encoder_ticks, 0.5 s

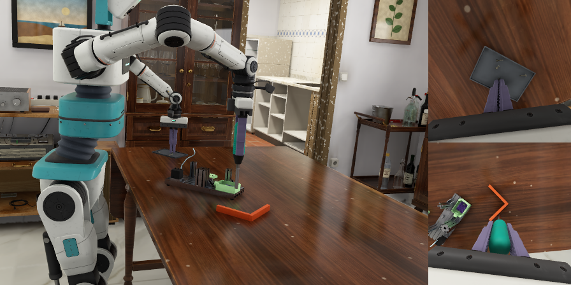R joints 115 31 -125 87 -67 70 -134, 520 -198 981, 1 0 -100, 0 -100 0, 37. L joints 61 88 -98 82 -85 54 -101, 314 602 775, 0 0 -100, -100 6 0, 2. Torso joints 401. Base. Camera 319 -1539 1292, 9 97 -21, 99 -8 7
3356,2404,622,3043,1283,2848,519,37,2747,3051,935,2980,1080,2663,897,2,401,0,0,2048

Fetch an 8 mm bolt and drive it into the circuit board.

3367,2406,628,3043,1288,2860,519,0,2753,3062,942,2998,1071,2674,907,0,402,0,0,2048
